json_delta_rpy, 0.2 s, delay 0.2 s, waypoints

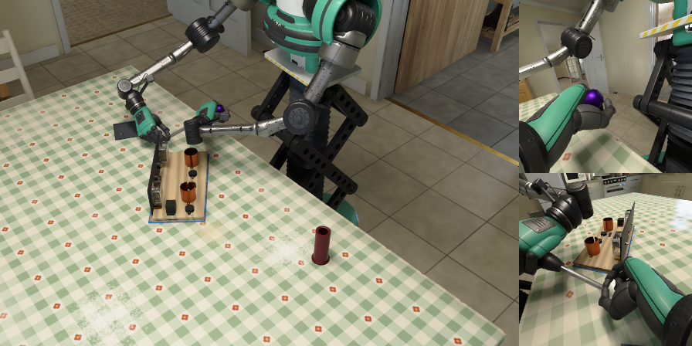R 435 -161 26, -58 34 -74, 50 86 0, 0, tips 18 39 107, 19 51 108, 6 45 63, -10 43 56, -22 41 51. L 256 -95 75, -68 -18 -71, 31 81 -50, 0, tips 35 -64 103, 20 -37 69, 6 -36 69, -9 -31 64, -22 -30 63. Base. Camera 989 1219 1069, -43 -64 -63, -83 56 -1

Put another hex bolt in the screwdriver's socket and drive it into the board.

{"right": {"position": {"x": -0.8, "y": -0.3, "z": -0.4}, "rotation": {"roll": -0.2, "pitch": -0.3, "yaw": -0.3}, "thumb": {"thumb_x": 0.0, "thumb_y": 0.0, "thumb_z": 1.0}, "index": {"index_x": 0.0, "index_y": -1.0, "index_z": 0.0}, "middle": {"middle_x": -0.1, "middle_y": -0.8, "middle_z": 1.6}, "ring": {"ring_x": -0.2, "ring_y": 0.3, "ring_z": 0.2}, "little": {"little_x": 1.0, "little_y": 0.0, "little_z": 0.9}}, "left": {"position": {"x": 1.1, "y": 1.7, "z": 2.0}, "rotation": {"roll": 0.1, "pitch": 0.4, "yaw": 0.0}, "thumb": {"thumb_x": -1.3, "thumb_y": -1.1, "thumb_z": -0.6}, "index": {"index_x": 1.4, "index_y": -8.7, "index_z": -13.8}, "middle": {"middle_x": -0.7, "middle_y": -7.7, "middle_z": -11.0}, "ring": {"ring_x": -1.1, "ring_y": -9.8, "ring_z": -10.1}, "little": {"little_x": 0.9, "little_y": -10.0, "little_z": -14.1}}, "base": {"forward": 0.0, "left": -0.3, "turn_left": 0.0}}
